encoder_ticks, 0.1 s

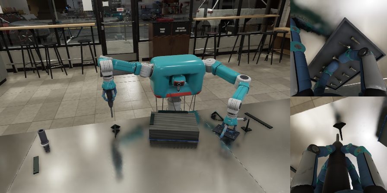R joints 94 105 -77 92 108 -100 -22, 388 -551 252, 0 1 -100, 85 52 0, 25, tips 0 -18 122, 15 0 123, 0 20 122, -23 0 122. L joints 76 41 -72 73 -97 83 78, 559 200 2, 0 0 -100, 86 52 0, 6, tips 0 10 111, 93 0 111, 0 -10 111, -93 0 111. Torso joints 336. Base. Camera 1478 -489 793, -88 13 -45, 16 99 -3
3112,3241,1168,3099,3278,911,1795,25,0,-18,122,15,0,123,0,20,122,-23,0,122,2918,2511,1231,2881,946,2988,2939,6,0,10,111,93,0,111,0,-10,111,-93,0,111,336,0,0,2048

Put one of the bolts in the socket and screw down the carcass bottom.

3114,3240,1170,3098,3278,909,1796,10,-2,4,109,-2,7,114,-9,-16,95,16,5,91,2914,2510,1228,2880,944,2986,2938,10,0,12,114,96,0,108,0,-12,113,-97,0,108,336,0,0,2048
